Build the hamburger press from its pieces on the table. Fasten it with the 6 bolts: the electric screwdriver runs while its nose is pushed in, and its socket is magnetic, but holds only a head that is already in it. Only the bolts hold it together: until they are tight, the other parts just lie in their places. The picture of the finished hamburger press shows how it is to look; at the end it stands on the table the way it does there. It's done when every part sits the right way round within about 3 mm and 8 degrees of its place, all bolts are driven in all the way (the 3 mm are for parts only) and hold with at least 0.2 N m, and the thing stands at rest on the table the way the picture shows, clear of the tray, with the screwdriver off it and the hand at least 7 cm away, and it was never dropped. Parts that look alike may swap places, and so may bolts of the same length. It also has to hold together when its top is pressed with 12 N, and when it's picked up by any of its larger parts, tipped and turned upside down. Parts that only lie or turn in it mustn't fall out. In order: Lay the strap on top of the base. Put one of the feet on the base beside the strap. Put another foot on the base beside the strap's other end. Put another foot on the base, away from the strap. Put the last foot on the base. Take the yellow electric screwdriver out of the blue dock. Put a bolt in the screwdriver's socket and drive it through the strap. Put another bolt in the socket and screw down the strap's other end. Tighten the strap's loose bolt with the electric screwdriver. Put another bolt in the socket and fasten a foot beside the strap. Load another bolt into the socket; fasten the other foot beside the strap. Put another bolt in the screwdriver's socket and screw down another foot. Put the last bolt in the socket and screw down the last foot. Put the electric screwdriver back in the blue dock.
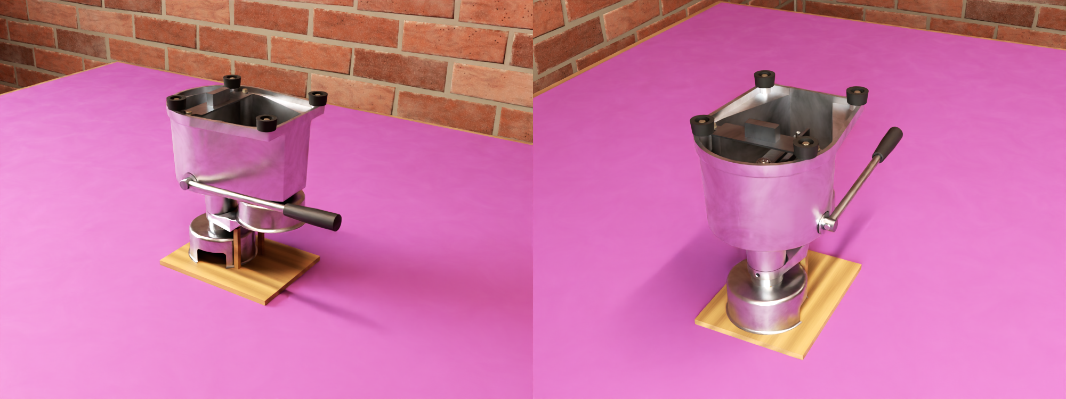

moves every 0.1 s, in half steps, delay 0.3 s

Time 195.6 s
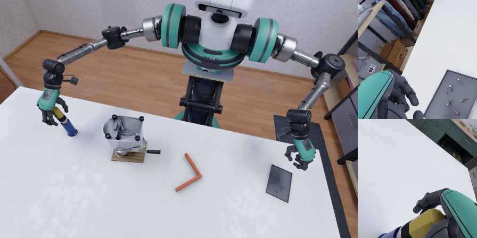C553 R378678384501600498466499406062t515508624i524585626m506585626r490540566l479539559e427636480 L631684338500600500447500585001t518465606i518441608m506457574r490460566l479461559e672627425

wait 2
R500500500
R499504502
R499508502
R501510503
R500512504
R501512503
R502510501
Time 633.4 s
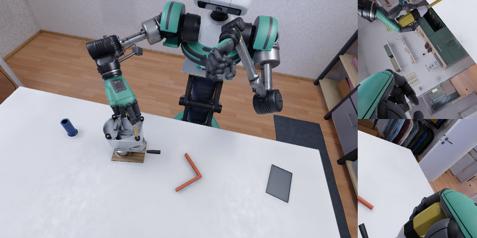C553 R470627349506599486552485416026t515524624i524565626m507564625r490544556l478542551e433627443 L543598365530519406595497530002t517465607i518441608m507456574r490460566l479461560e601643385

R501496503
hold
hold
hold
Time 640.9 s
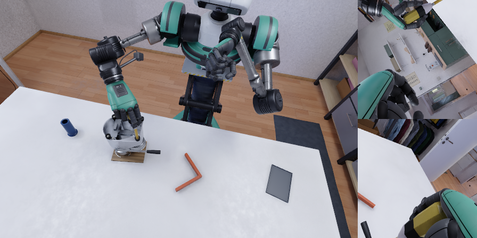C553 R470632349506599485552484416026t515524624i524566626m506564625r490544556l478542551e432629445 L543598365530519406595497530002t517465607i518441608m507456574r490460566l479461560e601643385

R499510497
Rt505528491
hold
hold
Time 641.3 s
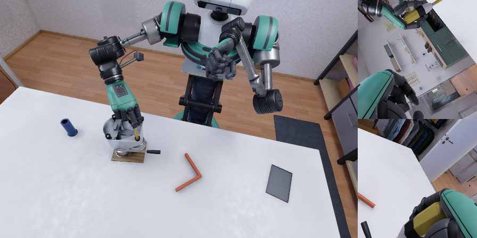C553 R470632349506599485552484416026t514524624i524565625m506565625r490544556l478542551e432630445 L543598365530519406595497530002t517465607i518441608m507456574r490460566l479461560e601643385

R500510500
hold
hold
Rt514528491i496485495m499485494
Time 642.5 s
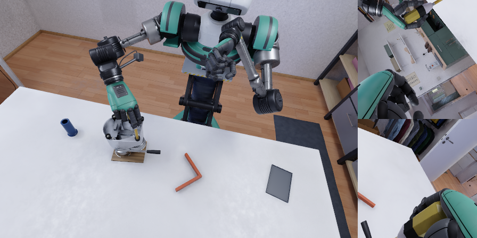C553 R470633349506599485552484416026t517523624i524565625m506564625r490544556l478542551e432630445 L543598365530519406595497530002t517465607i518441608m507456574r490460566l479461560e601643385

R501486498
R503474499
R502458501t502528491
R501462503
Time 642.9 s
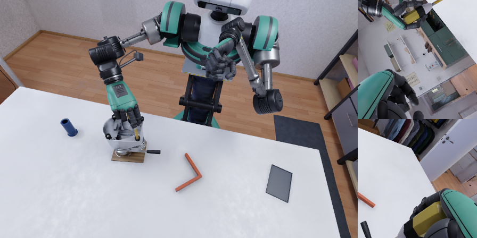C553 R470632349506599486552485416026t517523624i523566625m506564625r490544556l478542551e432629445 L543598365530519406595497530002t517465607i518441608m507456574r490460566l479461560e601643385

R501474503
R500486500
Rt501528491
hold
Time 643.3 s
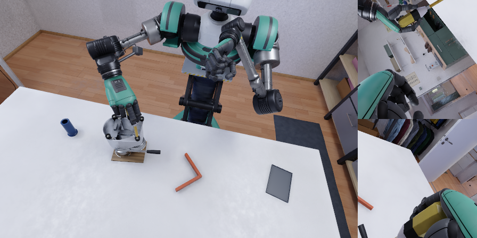C553 R470626349506599486552485416026t517523624i524566625m506564625r490544556l478542551e433627442 L543598365530519406595497530002t517465607i518441608m507456574r490460566l479461560e601643385

R501498503
hold
hold
hold
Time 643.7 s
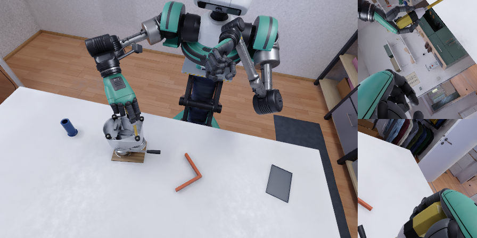C553 R470625349506599486552485416026t516523624i524566625m506564625r490544556l478542551e433627442 L543598365530519406595497530002t517465607i518441608m507456574r490460566l479461560e601643385

hold
hold
hold
Rt501528491
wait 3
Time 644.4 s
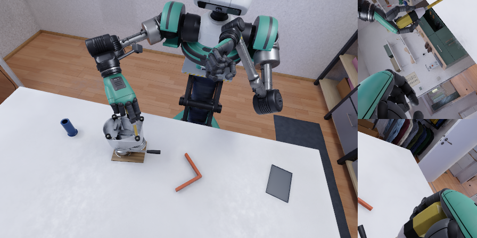C553 R470625349506599486552485416026t516523624i523566625m506564625r490544556l478542551e433627442 L543598365530519406595497530002t517465607i518441608m507456574r490460566l479461560e601643385

hold
hold
hold
hold
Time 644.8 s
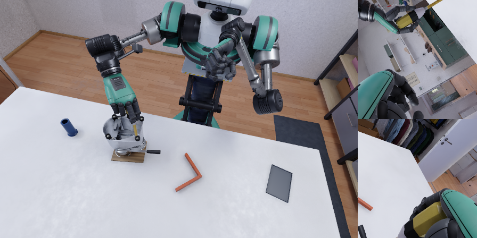C553 R470625349506599486552485416026t515524624i523566625m506564625r490544556l478542551e433627442 L543598365530519406595497530002t517465607i518441608m507456574r490460566l479461560e601643385

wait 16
R499490502
R499480502
R484472509
R459472518500502500500
R429474528500506500500
R410474534500508500500
R400484537500508500500
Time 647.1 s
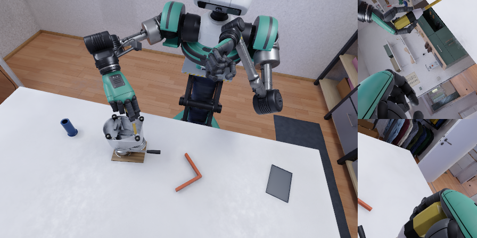C553 R469622349506599486552485416026t515524624i523566625m506564625r490544556l478542551e433625441 L543598365530519406595497530002t517465607i518441608m507456574r490460566l479461560e601643385

R396498537500508500500
R398516536500508500500
R403526534500508500500e482496553
R408534533502508501500
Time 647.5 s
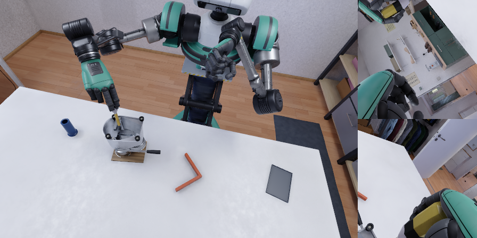C553 R451618356506599485548484414026t515524624i523566625m506564625r490544556l478542551e429623449 L543598365530519406595497530002t517465607i518441608m507456574r490460566l479461560e601643385

R411536536502508501500
R410538538502508501500
R407538535500506500500
R405540534500506500500
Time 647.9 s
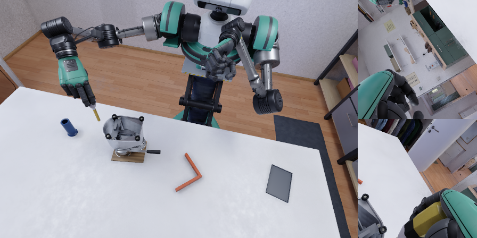C553 R431623363505599485543484411026t514524624i523565625m506564625r490544556l478542551e426623460 L543598365530519406595497530002t517465607i518441608m507456574r490460566l479461560e601643385

R406540537500508500500
R408540539500508500500
R407538541501508503500
R406538543501508503500
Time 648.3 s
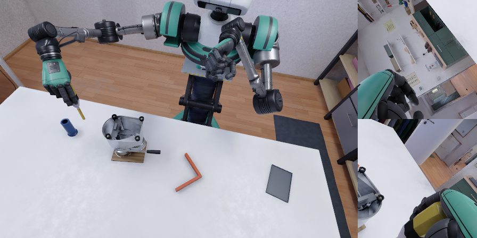C553 R411632370504599485539485409026t514524624i523565625m506564625r490544556l478542551e424623468 L543598365530519406595497530002t517465607i518441608m507456574r490460566l479461560e601643385

R405540545500508500500e499496502
R419544537500506500500
R438546528501504503500
R466542515501504503500
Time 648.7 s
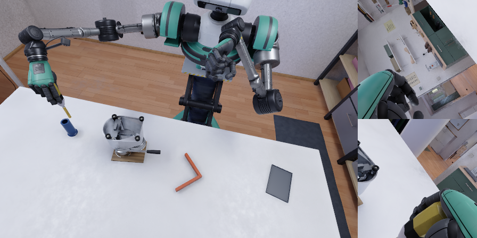C553 R391641379503599485533485407026t514524624i523565625m506564625r490544556l478542551e424623472 L543598365530519406595497530002t517465607i518441608m507456574r490460566l479461560e601643385

R487530506
R500514500
hold
R504498501
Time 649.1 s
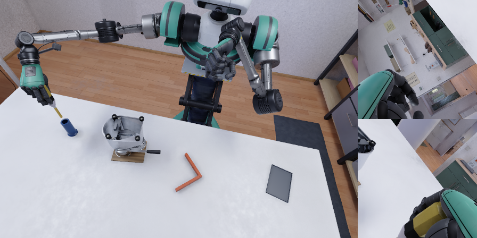C553 R378651385503599485530485406026t514524624i523565625m506564625r490544556l478542551e424624471 L542598365530519406595497530002t517465607i518441608m507456574r490460566l479461560e601643385

Rt503528491
hold
hold
hold
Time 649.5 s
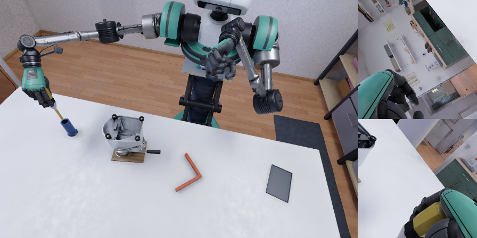C553 R378653385502599485530485406026t514524624i523565625m506564625r490544556l478542551e424625471 L543598365530519406595497530002t517465607i518441608m507456574r490460566l479461560e601643385

hold
R500496500
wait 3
Ri497483494
hold
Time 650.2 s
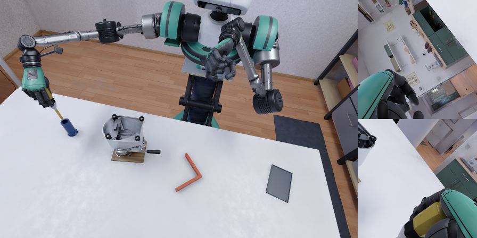C553 R377653385502599485530485406026t514524624i523565625m506564625r490544556l478542551e424625471 L543598365530519406595497530002t517465607i518441608m507456574r490460566l479461560e601643385

R502498501
R502504501499500497500
R500514500
R501530498
R503540499
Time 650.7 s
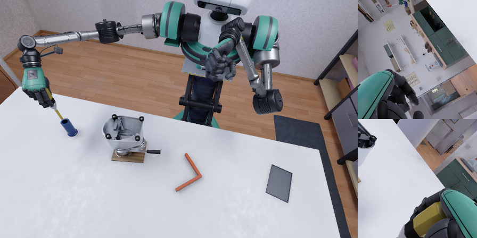C553 R378653385502599485530485406026t514524624i522566625m506564625r490544556l478542551e424625471 L543598365530519406595497530002t517465607i518441608m507456574r490460566l479461560e601643385

R504544501
R503544503
R503546503
R505546504
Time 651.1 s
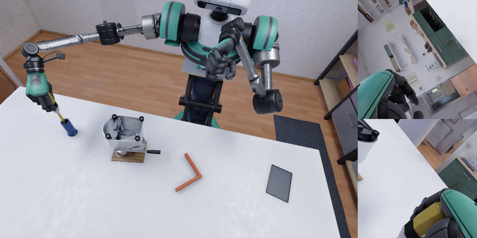C553 R378659384503599485529485406026t514524624i522566625m506564625r490544556l478542551e424626471 L543598365530519406595497530002t517465607i518441608m507456574r490460566l479461560e601643385

R503546503
R501542503
R499530502
R499516502
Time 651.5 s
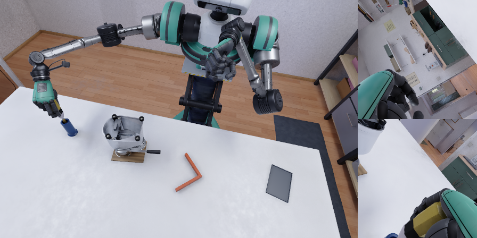C553 R378671385503599485529484406026t514524624i522566625m506564625r490544556l478542551e424629473 L543598365530519406595497530002t517465607i518441608m507456574r490460566l479461560e601643385

R502506501
Rt502528491
hold
hold
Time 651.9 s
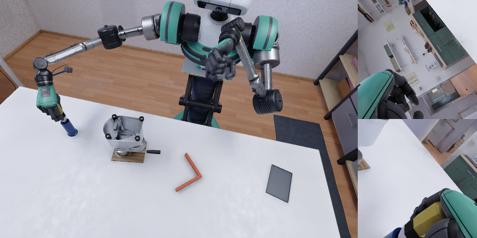C553 R378677385503599485529484406026t514524624i522566625m506564625r490544556l478542551e425632473 L543598365530519406595497530002t517465607i518441608m507456574r490460566l479461560e601643385

hold
R500498500
R500500500
R500504500
R500506500
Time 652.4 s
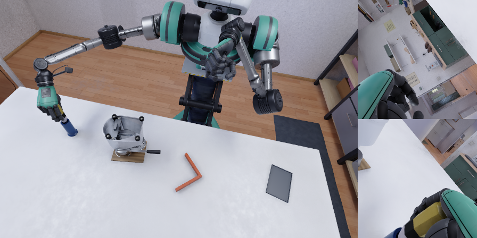C553 R378677385503599485529485406026t514524624i522566625m506564625r490544556l478542551e425632473 L543598365530519406595497530002t517465607i518441608m507456574r490460566l479461560e601643385

R500508500
R499506502
R499506502
R500504500
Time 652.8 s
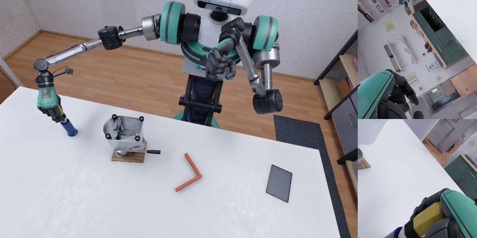C553 R378679385503599485529484406026t514524624i522566625m506564625r490544556l478542551e425632472 L543598365530519406595497530002t517465607i518441608m507456574r490460566l479461560e601643385

R500506500m501489496
R499506502
R500496500
R500496500
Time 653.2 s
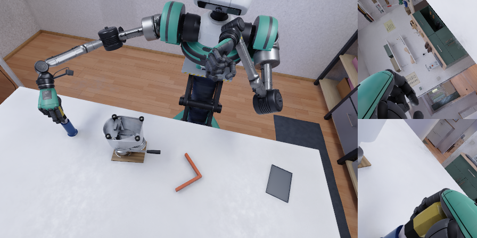C553 R378681385503599485529484406026t514524624i522566625m506564625r490544556l478542551e426633472 L543598365530519406595497530002t517465607i518441608m507456574r490460566l479461560e601643385

hold
hold
hold
hold
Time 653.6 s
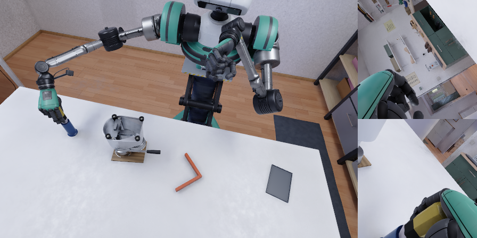C553 R378681385503599485529485406026t514524624i522566625m507564626r490544556l478542551e426633471 L543598365530519406595497530002t517465607i518441608m507456574r490460566l479461560e601643385

hold
R499498502t502520495i499488497m499492497
Rt500506499i500496499m500498499
Rt500499500i500501500m500501500
Rt500499500i499501500
Rt500498500i499502500m500502500
Rt500498500i499502500m500502500
Rt500495500i500506500m500508500r500499502l500499501
